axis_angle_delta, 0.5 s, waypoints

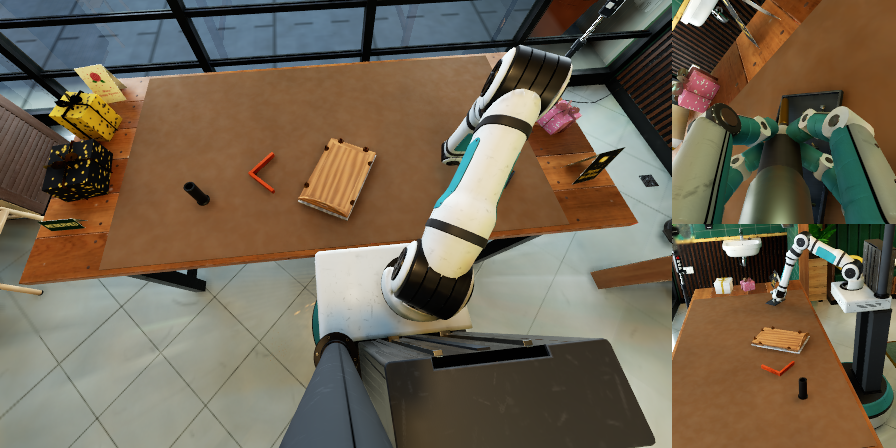R 494 -476 61, 3 -88 -47, 16 47 -87, 20, tips 0 -22 144, 17 -7 141, 10 12 141, -10 13 142, -19 -7 143. Base. Camera 0 179 836, 38 -4 -93, -10 -100 0

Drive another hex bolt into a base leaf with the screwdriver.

position: 0.0 1.1 0.2; rotation: 0.84 0.49 -0.22 0.4; gripper: 0.7; thumb: -0.1 1.8 -1.1; index: -2.4 0.6 -1.7; middle: -1.3 -1.8 -1.6; ring: 1.3 -1.9 -1.6; little: 2.5 0.4 -1.7
base: 0.0 0.0 0.0
